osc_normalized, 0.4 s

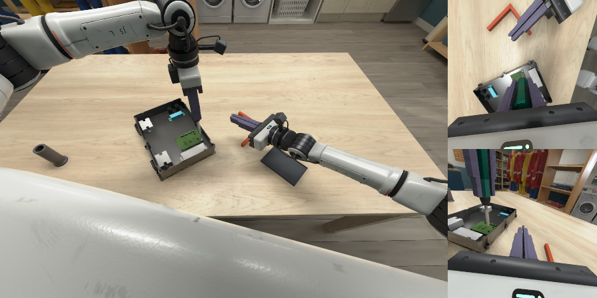R 569 84 103, 48 84 -27, 87 -49 0, 2. L 497 199 179, 0 -1 -100, -87 -49 0, 29. Base. Camera 138 17 568, 53 13 -84, 24 -97 0

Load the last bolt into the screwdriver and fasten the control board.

[0.042, 0.075, 0.020, 0.097, -0.042, -0.008, 0.99, -0.003, 0.007, 0.041, 0.000, 0.000, 0.000, 1.00, 0.000, 0.000, 0.000]
